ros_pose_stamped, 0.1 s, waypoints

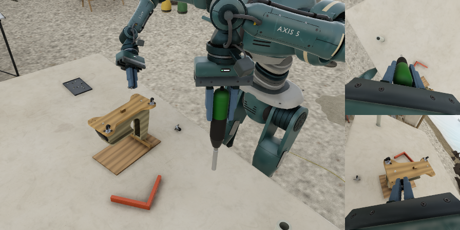R 437 -249 226, 38 71 -59, 83 1 55, 8. L 510 264 424, 7 12 -99, 82 -58 -1, 34. Base. Camera 896 612 800, -48 -64 -60, -80 60 0
right_pose: {position: {x: 0.4373, y: -0.2489, z: 0.2265}, orientation: {x: -0.545, y: -0.705, z: -0.448, w: 0.074}}
right_gripper: {position: 0.0077}
left_pose: {position: {x: 0.5100, y: 0.2641, z: 0.4242}, orientation: {x: -0.886, y: -0.458, z: -0.061, w: 0.036}}
left_gripper: {position: 0.0336}
base: {forward: 0.0000, left: 0.0000, turn_left: 0.000}

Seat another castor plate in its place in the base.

right_pose: {position: {x: 0.5109, y: -0.2274, z: 0.2328}, orientation: {x: -0.606, y: -0.553, z: -0.540, w: 0.187}}
right_gripper: {position: 0.0000}
left_pose: {position: {x: 0.5096, y: 0.2639, z: 0.4256}, orientation: {x: -0.886, y: -0.458, z: -0.063, w: 0.035}}
left_gripper: {position: 0.0000}
base: {forward: 0.0000, left: 0.0004, turn_left: 0.000}
